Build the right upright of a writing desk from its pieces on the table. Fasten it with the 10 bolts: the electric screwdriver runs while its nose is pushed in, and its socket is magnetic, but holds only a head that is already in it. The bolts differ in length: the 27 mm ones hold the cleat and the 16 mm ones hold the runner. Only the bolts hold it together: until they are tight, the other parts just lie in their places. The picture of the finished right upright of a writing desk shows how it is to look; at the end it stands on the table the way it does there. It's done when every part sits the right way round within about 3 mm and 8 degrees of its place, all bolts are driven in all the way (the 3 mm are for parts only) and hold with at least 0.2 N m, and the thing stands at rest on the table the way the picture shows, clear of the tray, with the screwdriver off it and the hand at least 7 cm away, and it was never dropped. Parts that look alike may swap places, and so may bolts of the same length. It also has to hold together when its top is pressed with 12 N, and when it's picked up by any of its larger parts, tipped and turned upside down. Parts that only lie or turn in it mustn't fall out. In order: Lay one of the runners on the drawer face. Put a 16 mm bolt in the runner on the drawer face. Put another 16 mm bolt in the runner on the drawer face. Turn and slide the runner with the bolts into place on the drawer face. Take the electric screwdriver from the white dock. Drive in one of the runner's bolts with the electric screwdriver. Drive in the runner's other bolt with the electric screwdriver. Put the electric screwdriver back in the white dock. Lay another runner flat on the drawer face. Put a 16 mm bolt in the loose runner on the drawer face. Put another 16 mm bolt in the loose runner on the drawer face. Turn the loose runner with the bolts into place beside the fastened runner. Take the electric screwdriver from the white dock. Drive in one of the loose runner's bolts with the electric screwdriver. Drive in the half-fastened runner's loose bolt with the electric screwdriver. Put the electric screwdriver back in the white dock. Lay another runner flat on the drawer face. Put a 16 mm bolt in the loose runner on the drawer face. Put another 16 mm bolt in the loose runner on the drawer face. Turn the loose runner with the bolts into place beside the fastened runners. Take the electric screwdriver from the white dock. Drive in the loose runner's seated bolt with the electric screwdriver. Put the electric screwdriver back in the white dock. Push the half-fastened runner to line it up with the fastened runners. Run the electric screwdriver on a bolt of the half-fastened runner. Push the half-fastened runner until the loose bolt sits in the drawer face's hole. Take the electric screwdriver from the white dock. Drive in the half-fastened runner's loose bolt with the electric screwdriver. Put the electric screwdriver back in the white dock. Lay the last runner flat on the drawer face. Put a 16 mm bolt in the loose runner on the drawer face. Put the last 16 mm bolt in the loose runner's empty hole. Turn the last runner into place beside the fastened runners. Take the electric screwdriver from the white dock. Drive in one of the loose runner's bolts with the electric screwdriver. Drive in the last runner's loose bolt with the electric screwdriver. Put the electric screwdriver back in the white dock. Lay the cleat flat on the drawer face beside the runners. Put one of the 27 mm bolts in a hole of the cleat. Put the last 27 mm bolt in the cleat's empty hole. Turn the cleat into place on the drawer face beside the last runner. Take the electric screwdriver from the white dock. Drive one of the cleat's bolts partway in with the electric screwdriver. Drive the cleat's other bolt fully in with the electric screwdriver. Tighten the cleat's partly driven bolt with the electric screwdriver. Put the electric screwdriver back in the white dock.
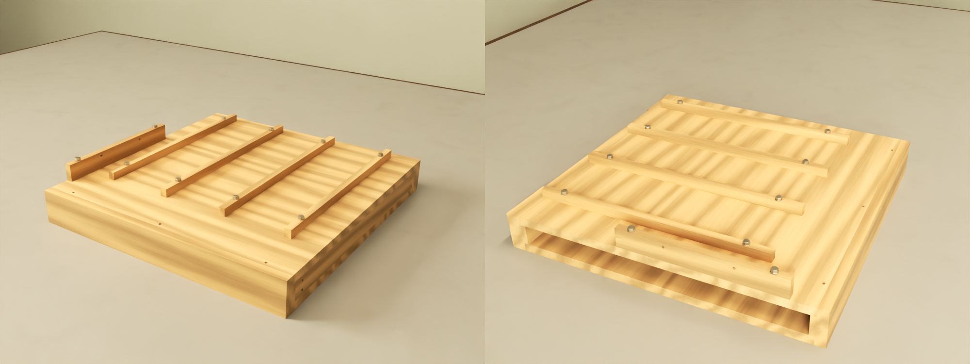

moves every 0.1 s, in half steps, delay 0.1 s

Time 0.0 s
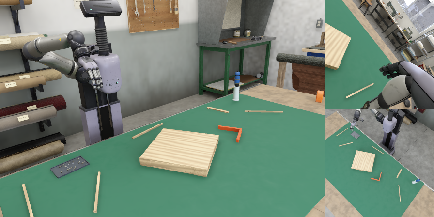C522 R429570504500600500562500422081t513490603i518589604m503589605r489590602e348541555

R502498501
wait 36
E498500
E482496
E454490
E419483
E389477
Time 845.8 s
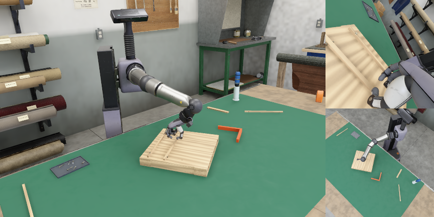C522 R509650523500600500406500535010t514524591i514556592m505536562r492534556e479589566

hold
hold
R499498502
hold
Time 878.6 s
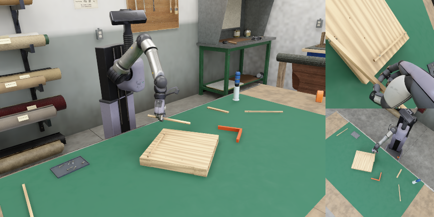C522 R496641566511593536471538412000t515531590i516548591m505537553r491536546e473543625

B499502487
B499501489
B500501491
Rt501505497 B500501493
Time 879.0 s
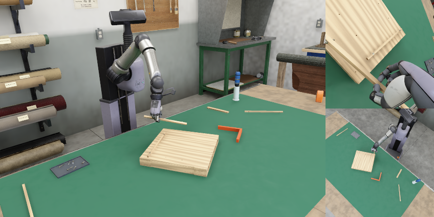C522 R491641565513593536467538413000t515531591i516548591m505537553r491536546e471543624

B500501495
B500500497
hold
hold
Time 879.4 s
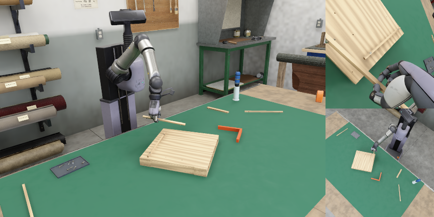C522 R490641564513592536466538414000t515531590i516548591m505537553r491536546e470543624

hold
hold
hold
hold
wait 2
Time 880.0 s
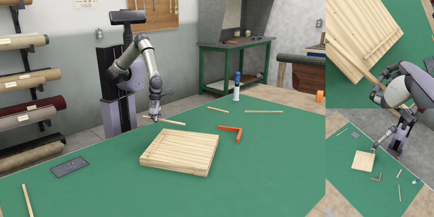C522 R490641564513592536466538414000t515531590i516548591m505537553r491536546e470543624

hold
Rt501505498
hold
hold
hold
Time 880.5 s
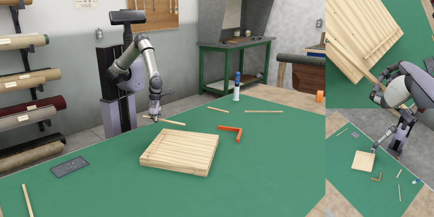C522 R490641564513592536466538414000t516531590i516548591m505537553r491536546e470543624

hold
hold
Re482490485
Re465482468
Re449476454
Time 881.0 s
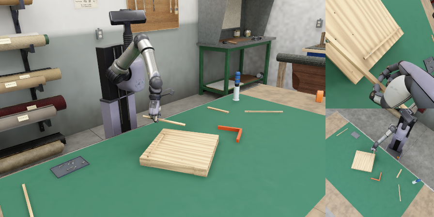C522 R490641564513593536466538414000t516531590i516548591m505537553r491536546e469543623

Re441478446
Re438482443
Re434488442
Re433492439
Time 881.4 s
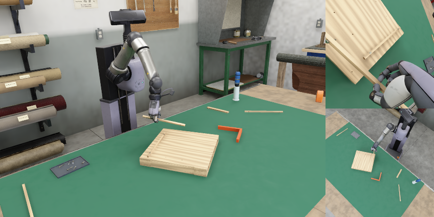C522 R490641564513592536466538414000t516531590i516548591m505537553r491536546e461540616

Re430498436
Re427506433
Re423514430
Re419524426
